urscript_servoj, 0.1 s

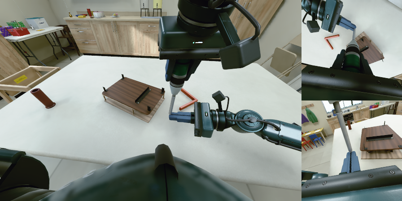R joints 61 69 -82 135 -51 16 -62, 337 -48 135, 17 96 -24, 98 -17 0, 2. L joints 136 8 -92 102 -64 89 -80, 345 -36 298, 33 5 -94, -15 99 0, 37. Torso joints 265. Base. Head 6 45. Camera 110 8 436, 70 7 -71, 10 -99 0
servoj([1.0719, 1.2080, -1.4252, 2.3557, -0.8845, 0.2763, -1.0824]) # right
rq_move(251) # right
servoj([2.3703, 0.1446, -1.6128, 1.7788, -1.1204, 1.5582, -1.3881]) # left
rq_move(168) # left
set_torso([0.265])
set_base([0.000, 0.000, 0.0000])
set_head([0.1045, 0.7844])

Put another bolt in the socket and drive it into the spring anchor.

servoj([1.0766, 1.2026, -1.4277, 2.3547, -0.8883, 0.2738, -1.0760]) # right
rq_move(254) # right
servoj([2.3637, 0.1545, -1.6031, 1.7915, -1.1285, 1.5524, -1.4158]) # left
rq_move(254) # left
set_base([0.000, 0.000, -0.0001])
set_head([0.1073, 0.7872])
